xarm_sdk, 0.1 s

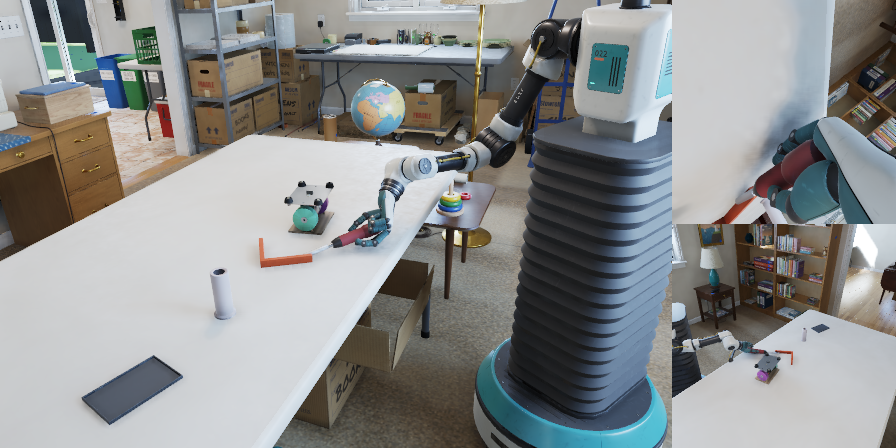R 566 -344 38, 92 -26 -28, 5 81 -59, 22, tips 15 30 124, 24 65 125, 6 69 125, -10 43 56, -22 42 50. Base. Camera 1350 684 682, -52 -74 -43, -81 59 -4
arm.set_servo_cartesian([566.4, -343.9, 37.5, -115.3, 49.3, -125.4])
arm.set_gripper_position(197)
arm.move_thumb(15.0, 29.8, 123.9)
arm.move_index(24.4, 65.4, 125.1)
arm.move_middle(6.4, 68.6, 125.2)
arm.move_ring(-10.1, 43.1, 55.9)
arm.move_little(-21.7, 42.0, 50.5)
base.move(0.0, 0.0, 0.0)

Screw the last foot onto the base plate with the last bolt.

arm.set_servo_cartesian([572.1, -346.0, 37.6, -115.4, 49.3, -125.0])
arm.set_gripper_position(69)
arm.move_thumb(15.7, 47.7, 118.5)
arm.move_index(22.3, 56.0, 122.2)
arm.move_middle(5.9, 58.0, 121.4)
arm.move_ring(-10.3, 43.3, 55.8)
arm.move_little(-21.0, 41.2, 51.1)
base.move(-0.2, -0.1, 0.0)
